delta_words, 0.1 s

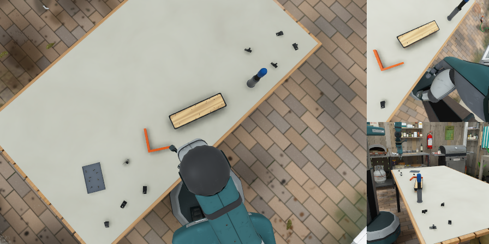R 11 1095 -53, -45 79 -41, 62 61 49, 28, tips 15 17 124, 15 77 125, 6 44 74. Base. Camera 1386, 1 99 11, 100 -1 0

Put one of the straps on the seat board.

R left 39 up 18 near 31 tipnear 5 cw 6 tipright 5 close 8t501508499i501493500m500500500
